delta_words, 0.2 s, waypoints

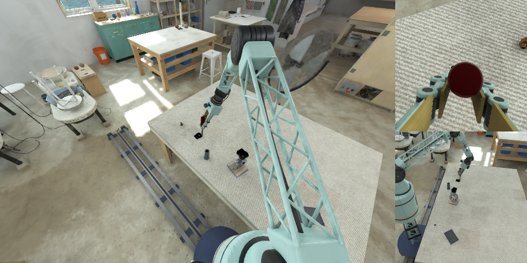R 45 864 798, -38 92 -10, -25 1 97, 34. Base. Head 12 50. Camera 1014, 0 77 64, 100 0 0

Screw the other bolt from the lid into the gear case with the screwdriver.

R down 4 tipaway 0 close 14 B500501500 E498501
